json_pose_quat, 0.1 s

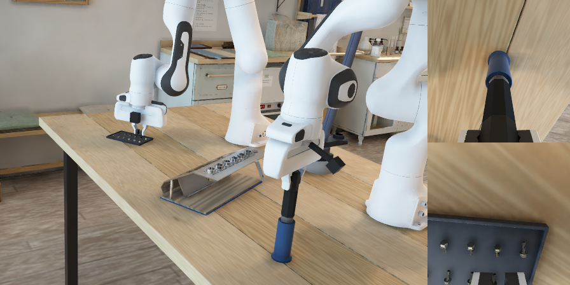R 449 -489 35, 1 0 -100, -60 80 -1, 9. L 505 392 191, 0 0 -100, 95 31 0, 28. Camera 1229 1119 595, -54 -78 -31, -83 55 8
{"right": {"position": [0.449, -0.489, 0.035], "rotation": [0.003, -0.318, 0.948, -0.002], "gripper": 0.009}, "left": {"position": [0.505, 0.392, 0.191], "rotation": [0.000, -0.588, -0.809, 0.001], "gripper": 0.028}}

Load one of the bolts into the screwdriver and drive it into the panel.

{"right": {"gripper": 0.010}, "left": {"rotation": [0.001, -0.588, -0.809, 0.002], "gripper": 0.000}}
